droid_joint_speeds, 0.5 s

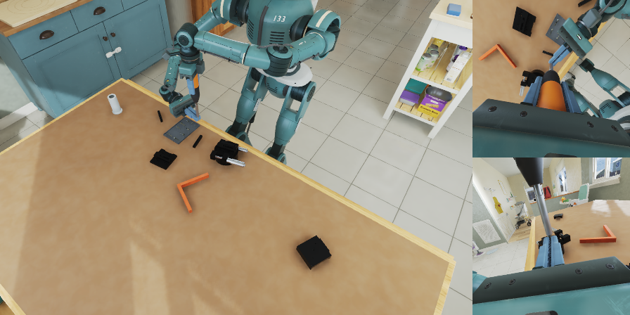R joints 37 41 -59 81 -27 49 -105, 487 -67 139, 14 99 -3, 99 -14 0, 3. L joints 98 0 -83 67 -86 99 0, 488 -58 298, 0 0 -100, -93 -38 0, 36. Torso joints 396. Base. Camera 1117 650 1019, -50 -40 -77, -63 78 0

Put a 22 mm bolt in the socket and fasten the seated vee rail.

[0.00, 0.00, 0.00, 0.00, 0.00, 0.00, 0.00, 1.00, 0.00, 0.01, -0.02, 0.01, 0.02, -0.02, 0.87, 0.77, 0.000, 0.000, 0.000, 0.000]
